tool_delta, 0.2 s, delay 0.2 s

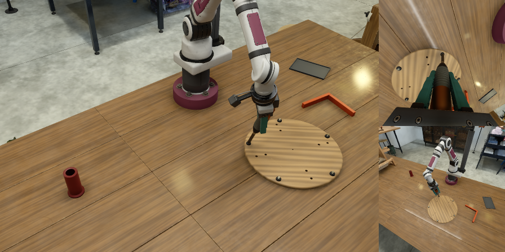R 222 747 845, 13 95 28, -10 -26 96, 32. Camera 867, 0 67 75, 100 -1 0

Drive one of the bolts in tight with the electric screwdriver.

R496496496496503502468
